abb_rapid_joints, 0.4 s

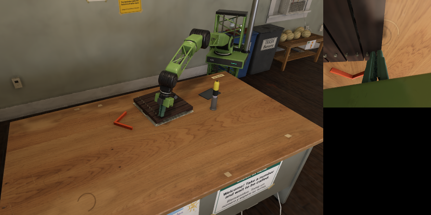R joints 4 69 41 -4 55 14, 1225 -91 51, 25 -8 -97, 28 96 0, 5. Torso joints 569. Base. Camera 2226 418 876, -74 -37 -56, -44 90 -1
MoveAbsJ [3.8,68.6,41.5,-4.0,55.4,14.3], vmax, fine, tool0;
g_MoveTo 4.6;
Set_torso [569.4];
Set_base [0.0,0.0,0.0];

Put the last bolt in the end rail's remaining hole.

MoveAbsJ [3.7,68.7,41.6,-4.0,55.1,14.4], vmax, fine, tool0;
g_MoveTo 0.0;
Set_base [-0.2,0.1,0.0];
